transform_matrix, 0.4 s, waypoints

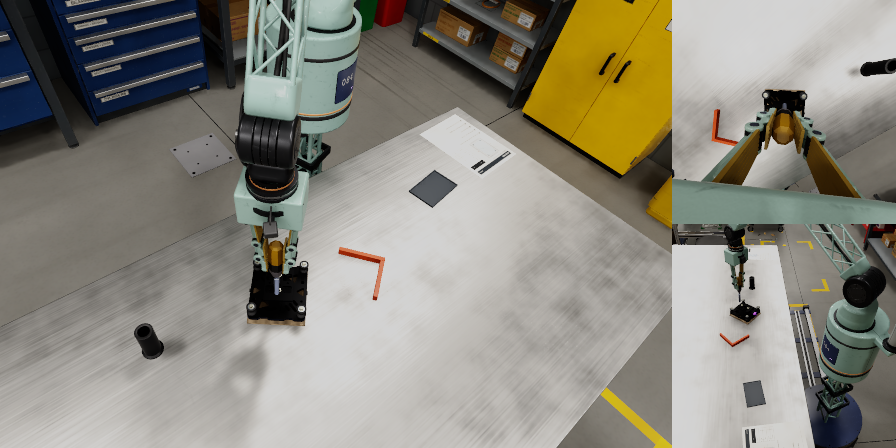R 358 -703 224, 0 3 -100, -91 -41 -1, 32. Base. Camera 683 -1148 1011, -26 59 -76, 86 51 9
matrix: 0.413 -0.911 0.003 0.358 -0.911 -0.412 0.028 -0.703 -0.025 -0.014 -1.000 0.224; gripper: 0.032
base: 0.000 0.000 0.000

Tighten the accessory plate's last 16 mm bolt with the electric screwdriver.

matrix: 0.412 -0.911 -0.001 0.353 -0.911 -0.412 0.027 -0.692 -0.025 -0.011 -1.000 0.230; gripper: 0.000
base: 0.000 0.001 0.000
